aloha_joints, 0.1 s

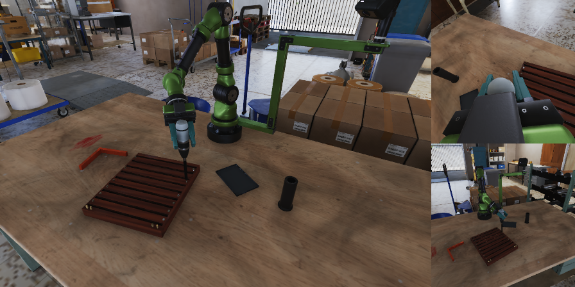R joints 19 4 12 128 68 47 -127, 418 87 211, 57 58 -58, 71 -70 0, 41. Camera 871 459 586, -72 -42 -54, -51 86 1
[0.333, 0.062, 0.207, 2.242, 1.189, 0.819, -2.223, 0.44]

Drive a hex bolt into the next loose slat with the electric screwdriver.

[0.335, 0.063, 0.206, 2.244, 1.189, 0.821, -2.226, 0.34]
